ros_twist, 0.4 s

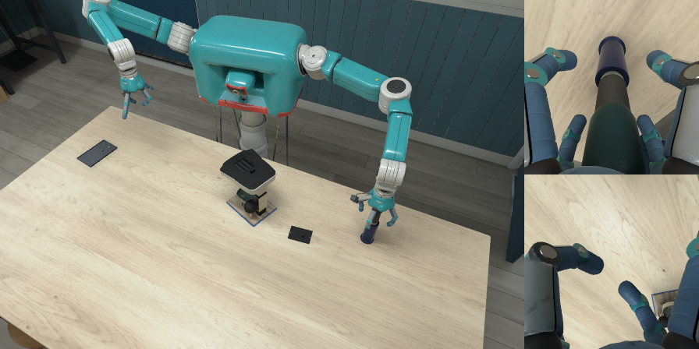R 329 -329 300, 0 0 -100, 0 100 0, 24, tips 0 -19 111, 95 0 110, 0 19 111, -96 0 109. L 463 587 140, -1 2 -100, -34 -94 -1, 83, tips 0 49 123, 48 0 123, 0 -48 123, -48 0 123. Base. Camera 1210 449 1079, -64 -22 -74, -31 95 -1

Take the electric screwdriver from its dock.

right_twist: {linear: {x: 0.000, y: 0.000, z: 0.000}, angular: {x: 0.00, y: 0.00, z: 0.00}}
right_gripper: {position: 0.024}
right_thumb: {thumb_x: 0.000, thumb_y: 0.000, thumb_z: 0.000}
right_index: {index_x: 0.000, index_y: 0.000, index_z: 0.000}
right_middle: {middle_x: 0.000, middle_y: 0.000, middle_z: 0.000}
right_ring: {ring_x: 0.000, ring_y: 0.000, ring_z: 0.000}
left_twist: {linear: {x: 0.000, y: 0.000, z: 0.000}, angular: {x: 0.00, y: 0.00, z: 0.00}}
left_gripper: {position: 0.073}
left_thumb: {thumb_x: 0.000, thumb_y: -0.012, thumb_z: 0.000}
left_index: {index_x: -0.014, index_y: 0.000, index_z: -0.001}
left_middle: {middle_x: 0.000, middle_y: 0.014, middle_z: -0.001}
left_ring: {ring_x: 0.014, ring_y: 0.000, ring_z: -0.001}
cmd_vel: {linear: {x: 0.000, y: 0.000}, angular: {z: 0.000}}
